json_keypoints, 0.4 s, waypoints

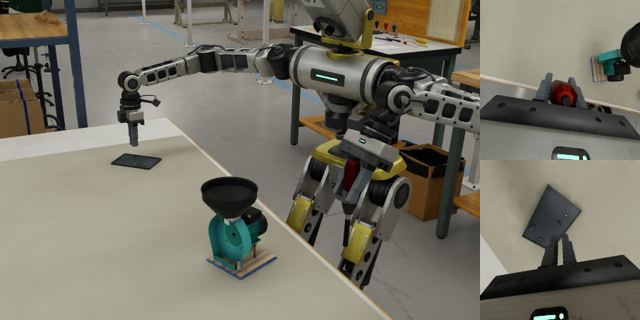R 387 -586 86, 0 0 -100, 23 97 0, 10. L 468 348 258, 46 -12 -88, -26 -97 -1, 30. Base. Camera 1278 920 724, -62 -68 -38, -74 67 1
{"right": {"points": [387.5, -586.6, 206.0, 383.6, -601.0, 86.0, 390.6, -571.6, 86.0]}, "left": {"points": [412.1, 362.2, 363.4, 461.2, 323.7, 257.9, 474.1, 372.2, 258.1]}, "base": [0.0, 0.0, 0.000]}

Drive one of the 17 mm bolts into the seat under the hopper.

{"right": {"points": [387.0, -586.5, 173.2, 383.2, -600.8, 53.2, 390.0, -571.8, 53.2]}, "left": {"points": [411.6, 361.7, 330.9, 464.7, 337.8, 225.5, 469.9, 357.3, 225.7]}, "base": [-0.2, 0.0, 0.000]}
